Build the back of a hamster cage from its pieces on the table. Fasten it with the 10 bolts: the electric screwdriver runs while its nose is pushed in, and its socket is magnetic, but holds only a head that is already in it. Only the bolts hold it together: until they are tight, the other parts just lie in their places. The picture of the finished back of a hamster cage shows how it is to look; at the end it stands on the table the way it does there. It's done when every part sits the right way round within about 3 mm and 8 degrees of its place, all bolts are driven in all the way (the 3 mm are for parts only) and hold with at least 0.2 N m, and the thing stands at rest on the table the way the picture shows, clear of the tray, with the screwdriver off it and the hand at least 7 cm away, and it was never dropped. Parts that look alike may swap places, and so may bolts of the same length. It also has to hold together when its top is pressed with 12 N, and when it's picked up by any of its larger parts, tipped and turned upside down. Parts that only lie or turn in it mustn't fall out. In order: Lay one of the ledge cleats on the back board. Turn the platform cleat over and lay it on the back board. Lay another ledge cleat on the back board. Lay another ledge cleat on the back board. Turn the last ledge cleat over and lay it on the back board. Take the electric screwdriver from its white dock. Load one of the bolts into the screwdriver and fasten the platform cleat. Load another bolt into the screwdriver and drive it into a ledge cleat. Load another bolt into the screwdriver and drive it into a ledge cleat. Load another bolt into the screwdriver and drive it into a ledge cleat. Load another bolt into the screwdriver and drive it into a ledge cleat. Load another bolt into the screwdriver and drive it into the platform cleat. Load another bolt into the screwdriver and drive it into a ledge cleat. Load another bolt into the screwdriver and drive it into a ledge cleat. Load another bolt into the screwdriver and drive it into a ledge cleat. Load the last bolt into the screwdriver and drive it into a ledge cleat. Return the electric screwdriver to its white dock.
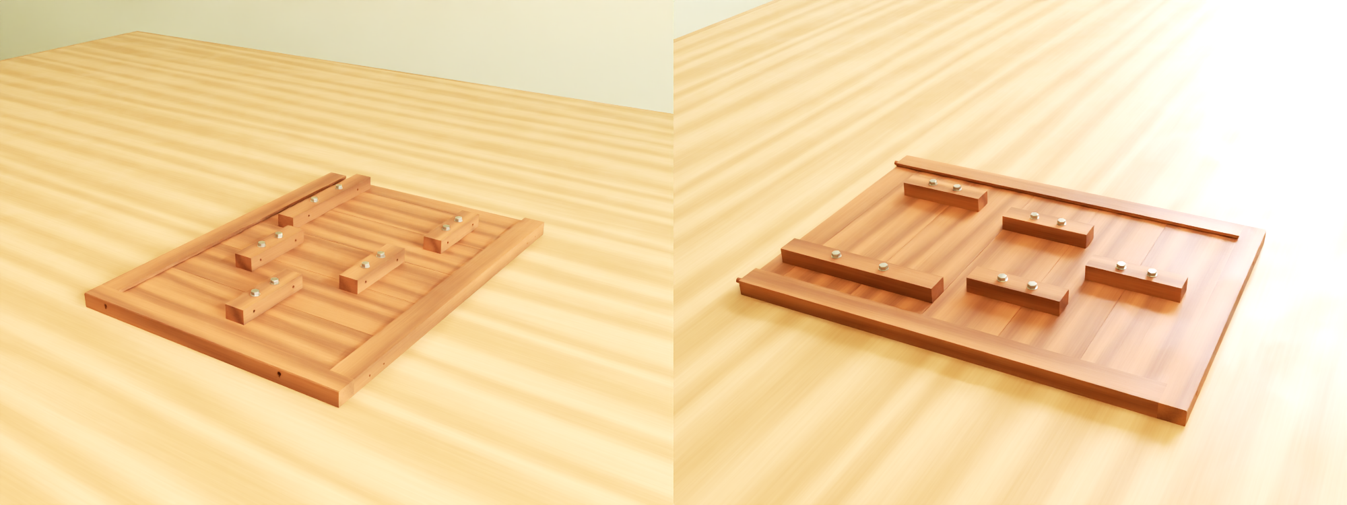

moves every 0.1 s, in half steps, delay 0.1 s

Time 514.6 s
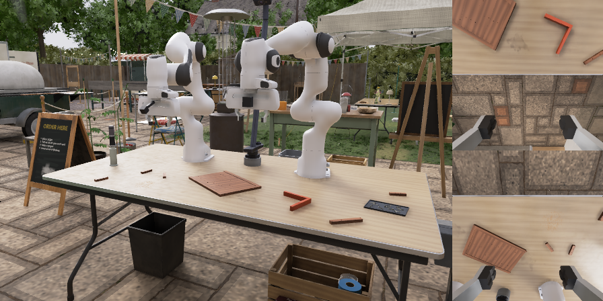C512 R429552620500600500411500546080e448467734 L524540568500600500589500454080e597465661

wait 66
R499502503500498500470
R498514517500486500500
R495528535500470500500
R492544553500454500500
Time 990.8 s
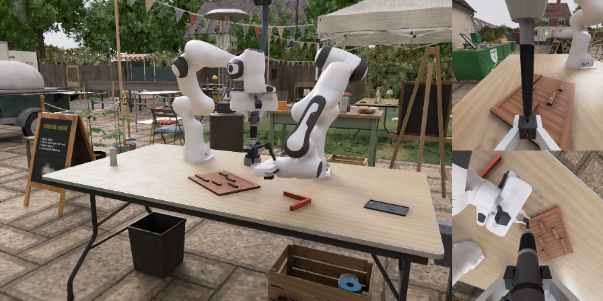C512 R530546616500600499400500490030e457482711 L530596616411508546546500589001e622486624

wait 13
R500500500
R500502500 L498500501500500500515
hold
hold
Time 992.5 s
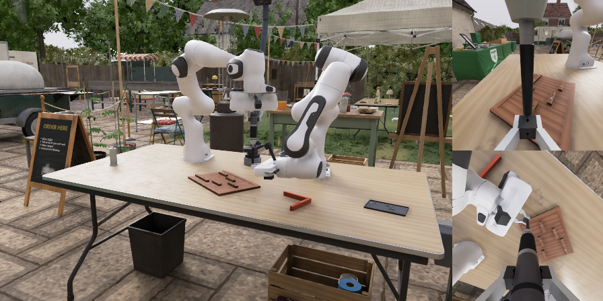C512 R530546616500600499400500490030e456481711 L530596616411508546546500589001e622486624

hold
R493496504 L509500495498500501500
R471496514e481484518 L530500485494500501500
R447498528 L556500472482500501500
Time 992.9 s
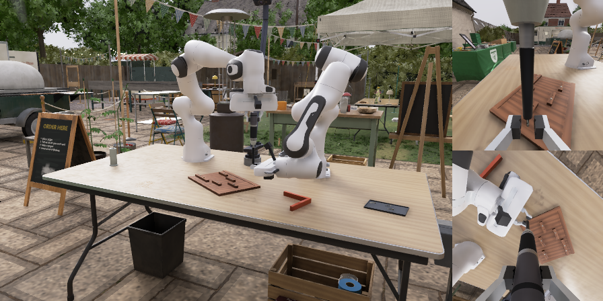C512 R530547617501600498400501490030e456481711 L530596616412507546546501589016e622486624

R426512540 L578504464459504501500
R417526548 L592506463438510501503
R412538551 L597508464429514502500
R413538553 L597506467427520501500
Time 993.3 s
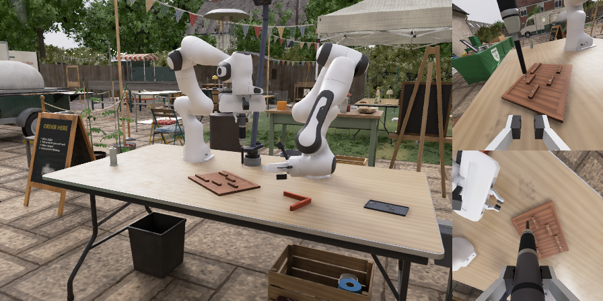C512 R514550625502600498400501490030e450470727 L548597609413522545550531581017e625478633

R414536555 L598508469426524499495
R416536551501500502500 L597508467426528499500
R427542545 L598508466429532497500
R442542536 L597508464431536496500
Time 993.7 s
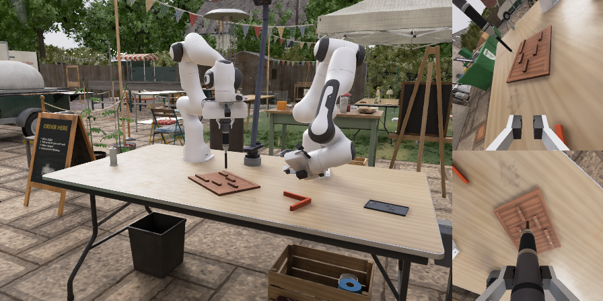C512 R496559636502600498401502490030e456464742 L569598602421545541560566544014e625472643

R465536523 L598508466432540495500
R483524510 L600510465434542494500e508488525
R495512503 L599510463438546492500
L601512462442548492500
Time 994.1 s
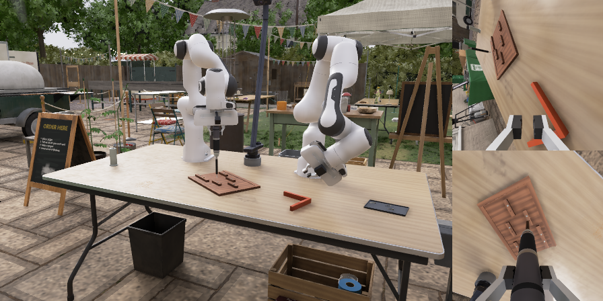C512 R490566640501600498400501490030e458464744 L587600596432564535567574497014e625470648

L598514462444552491500
L599516463446554490500
L599514463448558486500
L601514462452560484500
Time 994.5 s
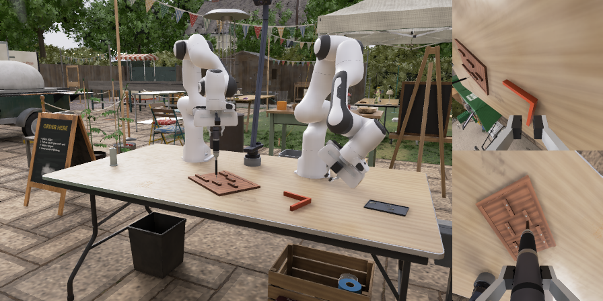C512 R489566640501600498401501490030e457464744 L608603589448581527559557444014e627469650

L598516462456562484500
L599520463459562482500
L601518462462564478500
L601518462465566476500
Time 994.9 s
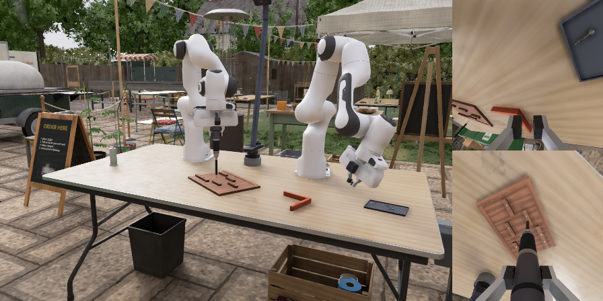C512 R490566640501600498401501490030e457464744 L632607580471594516525524406014e632470649

L599516463470568476500
L594518466474566476500
L584520470479558475500
L567526475485546479500
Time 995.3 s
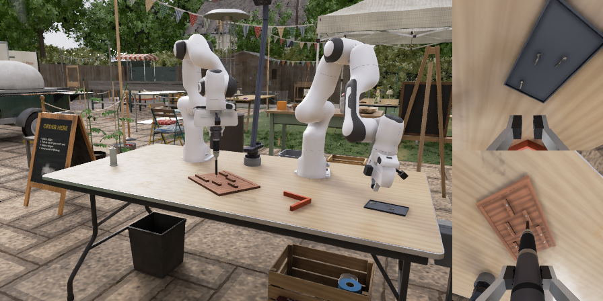C512 R490566640501600498401501490030e457464744 L652610573492600505478503402014e638474646

L538530485492526486500
L513530495
L500518500
L499506498
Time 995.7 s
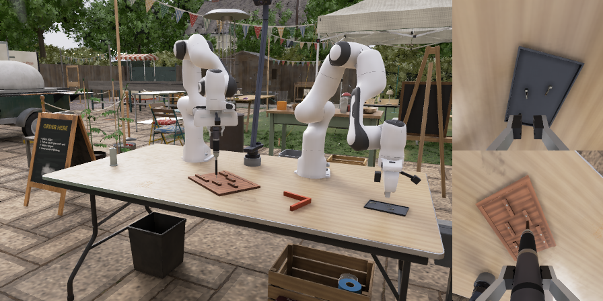C512 R490566640501600498401501490030e457464744 L660615571500600501463501407014e641477642

hold
hold
hold
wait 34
R498504504 L501510502
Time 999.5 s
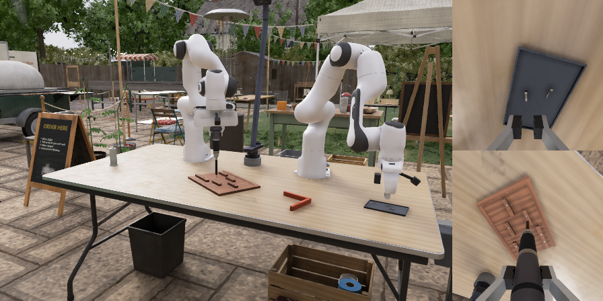C512 R490566640501600498401501490030e457464744 L659616570501600501463501407014e641477641

R493510508 L503522501
R493512508 L504530502
R496510505 L504528502
R499508503 L501522502
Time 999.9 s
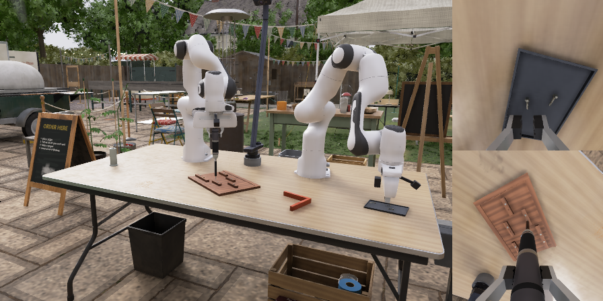C512 R488568641501600498401501490030e458464744 L660620571501600501463501407014e642480639

R500506500 L500516500
L502510499
R500502500 L500506500
R500504500 L500504500
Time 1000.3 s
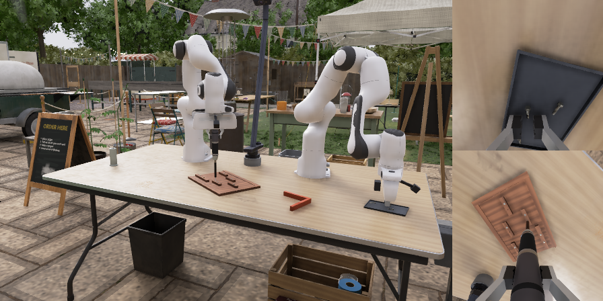C512 R488570642501600498401501490030e457464743 L660624571501600501463501407014e644482637

R500504500 L500506500
R500502500 L501506502
R500502500 L500504500
hold
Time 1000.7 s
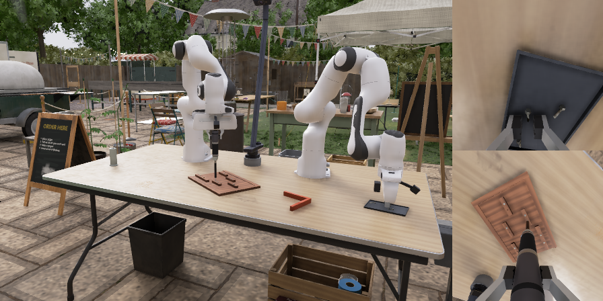C512 R488571642501600498401501490030e456464742 L660625571501600501463501407014e644483636

hold
hold
hold
hold
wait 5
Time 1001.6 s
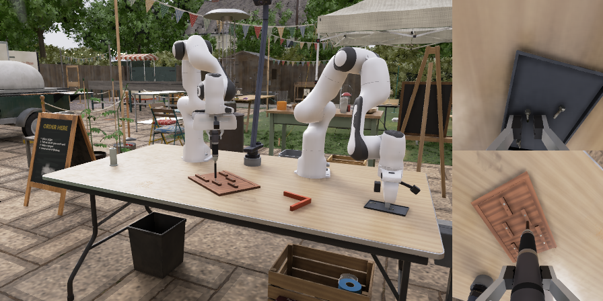C512 R488571642501600498401501490030e456464742 L660625571501600501463501407014e644483636

hold
hold
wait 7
R500506500
R500518500
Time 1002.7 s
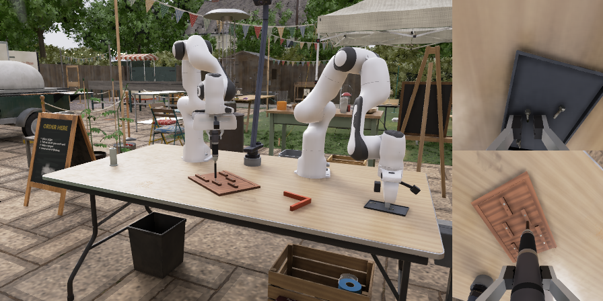C512 R488571642501600498401501490030e456464742 L660625571501600501463501407014e644483636

R500524500
R500518500
R500512500
hold
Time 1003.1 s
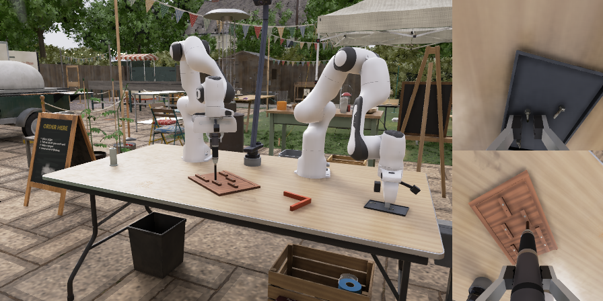C512 R488574641501600499400501490030e453465739 L660625571501600501463501407014e644483636

hold
hold
hold
L501502502501500502500
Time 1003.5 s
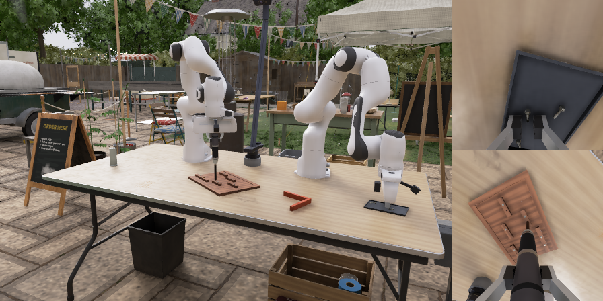C512 R488574641501600499401501490030e452465739 L660625571501600501463501407014e644483636

L499502503501500506500
L498500501503500510500
hold
hold
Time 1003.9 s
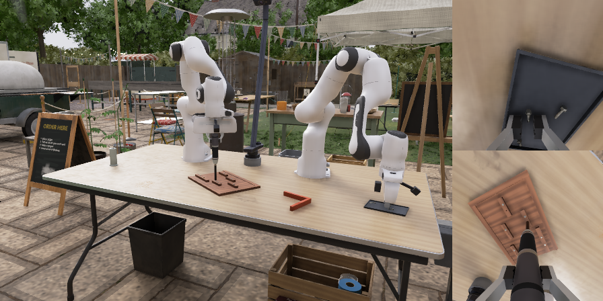C512 R488574641501600499401501490030e452465739 L660625571496600502463501407014e646483637

hold
L500500500500500500486
hold
hold
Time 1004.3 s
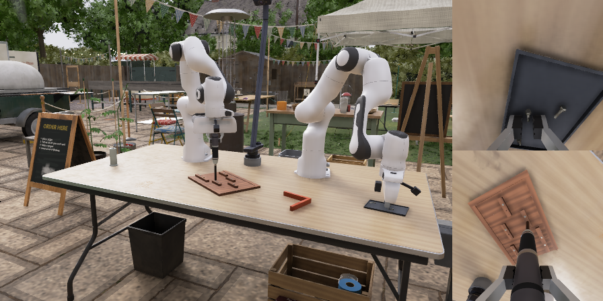C512 R488574641501600499401501490030e452465739 L660625571496600502463501407002e646483637

hold
L500498500
L500492500
R501508502 L500484500
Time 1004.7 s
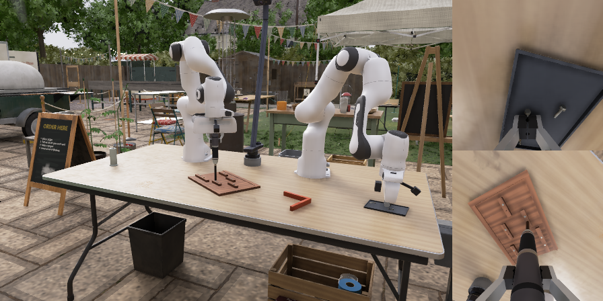C512 R488574641501600499401501490030e452465739 L660624571496600502463501407002e646483637

L500476500
L500476500
L500486500
L500496500
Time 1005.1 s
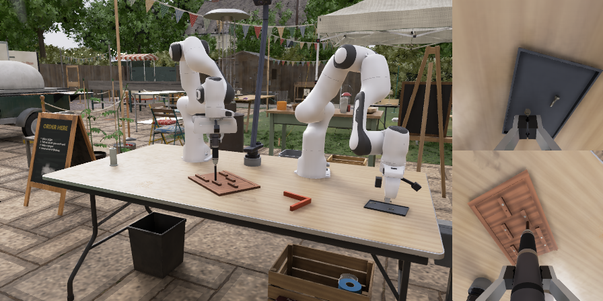C512 R489575641501600499401501490030e452465739 L660620571496600502463501407002e645480640

hold
hold
hold
hold
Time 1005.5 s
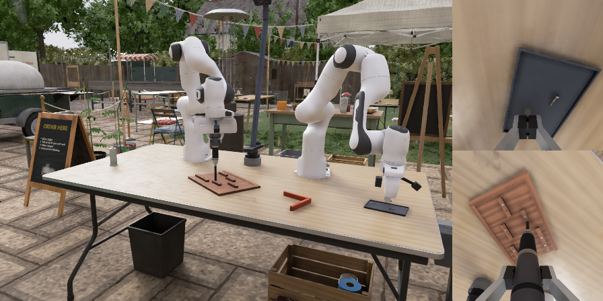C512 R489575641501600499401501490030e452465739 L660620571496600502463501407002e645480640

hold
R499508503
hold
hold
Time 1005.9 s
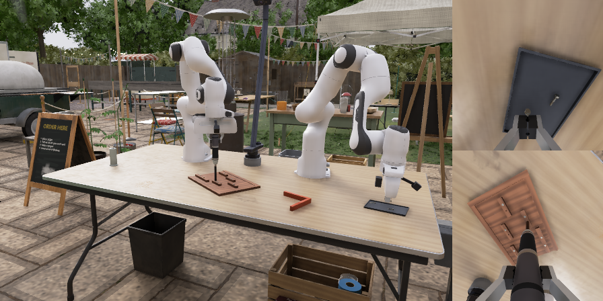C512 R489575641501600498401501490030e452465739 L660620571496600502463501407002e645480640

hold
hold
hold
hold
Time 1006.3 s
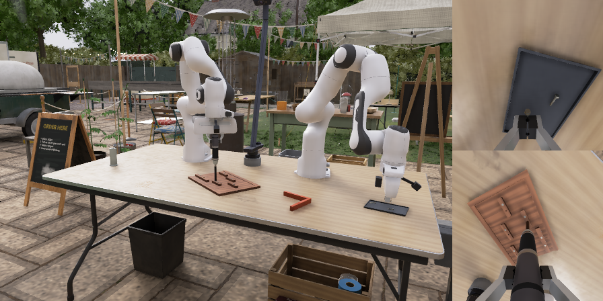C512 R489575641501600498401501490030e452465739 L660620571496600502463501407002e645480640

R500508500
hold
hold
hold
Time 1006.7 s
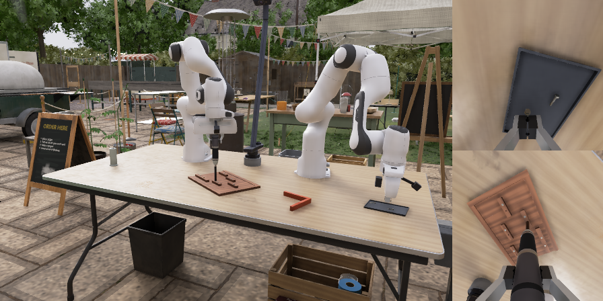C512 R489575641501600499401501490030e452465738 L660620571496600502463501407002e645480640

hold
hold
hold
R499508503
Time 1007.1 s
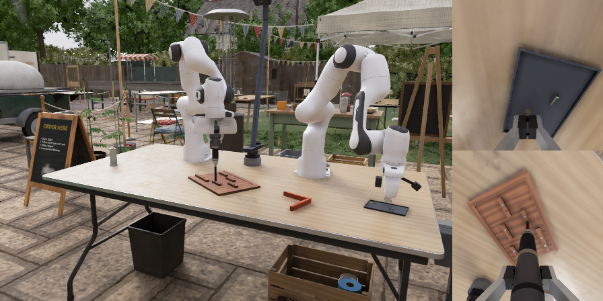C512 R489575641501600499401501490030e452465738 L660620571496600502463501407002e645480640

hold
hold
hold
hold
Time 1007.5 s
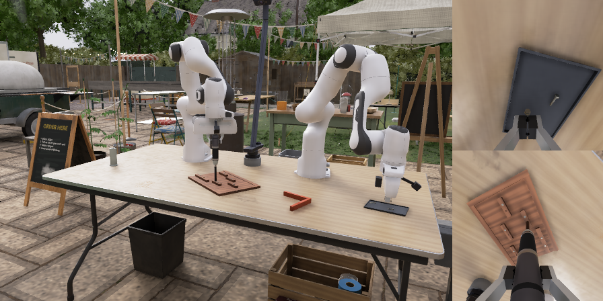C512 R489575641501600498401501490030e452465738 L660620571496600502463501407002e645480640

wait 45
R516506504499500510500 L489490504502494503500
R545504506498500524500 L473474509504482507500
R565504508498500536500 L447466517511464512500
R567510507498500536500 L423474526518446519500
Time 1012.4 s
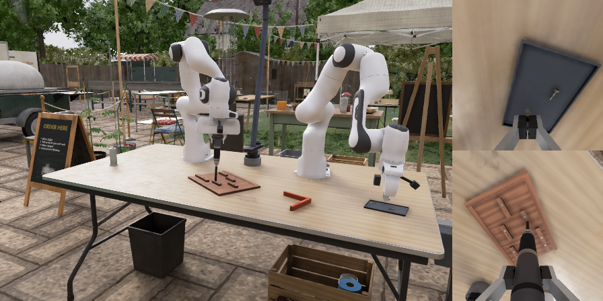C512 R493575642491600497401491490030e453466737 L657618572494600503469501405002e644478642

R566516506500498535500 L405482532525436523500e480482517
R568520505499498533500 L398484536530434524500
R563512505497500527500 L398484539535436521500
R554498506498498517500 L398482539537436520500
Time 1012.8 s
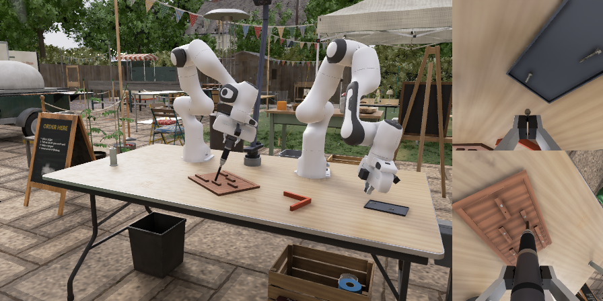C512 R508578643459591495409459492030e458474721 L636612579474595514517518403002e637473646

R538466494500500504500 L399482538541438518500
R527434479500500493500 L402482534544438516500
R522408466501500486500 L401482532547442514500
R519400461502500483500 L400482531549444513500
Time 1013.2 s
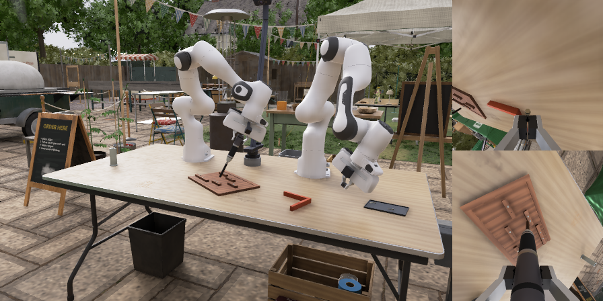C512 R516569641459591494409459491030e459473722 L615609586454586524553548430002e632471647

R520400458501500481500 L398482532553446511500
R525398455501500481500e493500500 L399484533556448509500
R527402452501500478500 L400486535558450508500
R531410445503500473500 L400486535560454507500e502510483
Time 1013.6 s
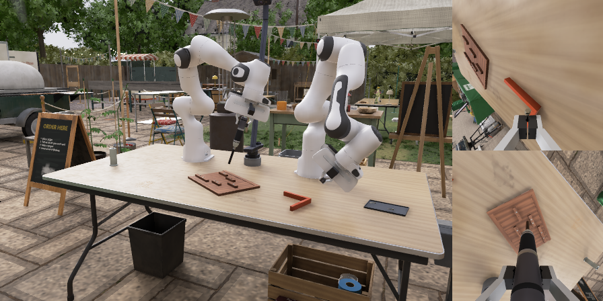C512 R520551633471595495405470491030e458472723 L597606592439573532567568472002e629471645

R534432439502500468500 L401486537563456505500
R540462433503500466500 L401488537566460506500
R534492443504500470500 L401488537568464505500
R519514466501500481500 L401486537568466502500
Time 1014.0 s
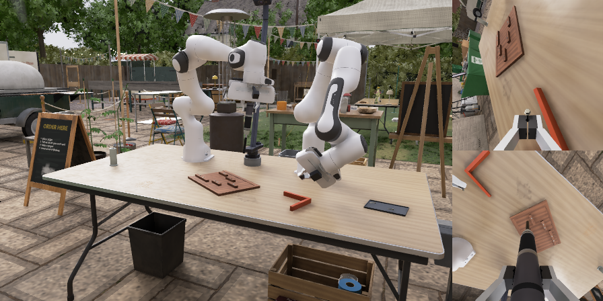C512 R527536621492600498401492490030e457477716 L576603599425554539565571527002e628473641

R509516488 L401484537570470501500
R503508498499500498500 L400486535572474500500
L400488535573478499500
L400486535573482499500e500542452
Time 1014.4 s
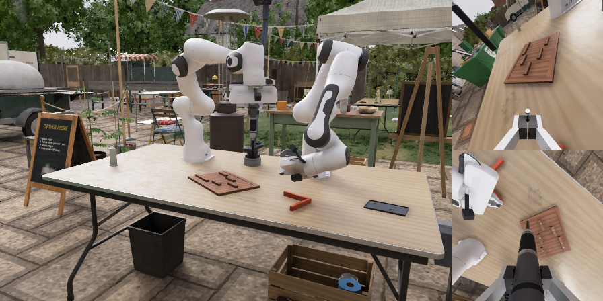C512 R530539616501600499401501490030e456481712 L553600608415530544553539575002e627480632

R500498500 L406486534564488500500
L419486531551492500500
L436486526532496500500
L458490520
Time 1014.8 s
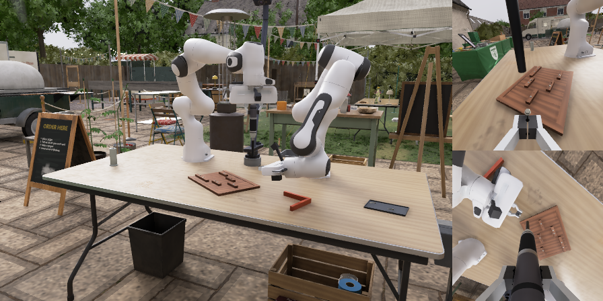C512 R530539616501600499401501490030e456481712 L534597614412511546546503589002e625486625

L477494511503498501500
hold
hold
hold
